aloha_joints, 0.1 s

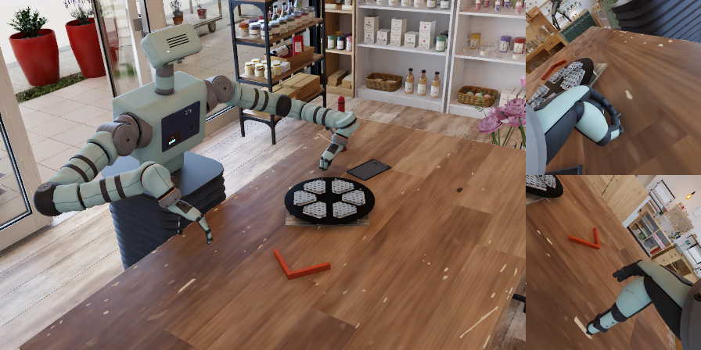R joints 19 81 -3 130 86 -81 62, 454 -319 149, 1 0 -100, 98 17 1, 81, tips 13 -11 103, 18 87 105, 3 89 105. L joints 33 62 -16 72 139 -120 -40, 438 416 5, -23 5 -97, -2 100 6, 0, tips 15 -34 89, 16 -45 91, 6 -38 54. Torso joints 184. Base. Camera 1388 -1170 1007, -54 69 -48, 80 59 -7
[0.576, 1.075, -0.279, 1.260, 2.431, -2.094, -0.699, 0.00, 0.015, -0.034, 0.089, 0.016, -0.045, 0.091, 0.006, -0.038, 0.054, 0.331, 1.414, -0.056, 2.267, 1.497, -1.413, 1.078, 1.00, 0.013, -0.011, 0.103, 0.018, 0.087, 0.105, 0.003, 0.089, 0.105, 0.184, 0.000, 0.000, 0.000]

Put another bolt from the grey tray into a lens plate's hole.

[0.517, 1.088, -0.217, 1.329, 2.375, -2.013, -0.706, 0.00, 0.015, -0.036, 0.088, 0.016, -0.044, 0.090, 0.006, -0.038, 0.055, 0.332, 1.414, -0.057, 2.267, 1.496, -1.413, 1.078, 1.00, 0.013, -0.011, 0.103, 0.018, 0.089, 0.104, 0.003, 0.089, 0.105, 0.184, 0.000, 0.000, 0.000]
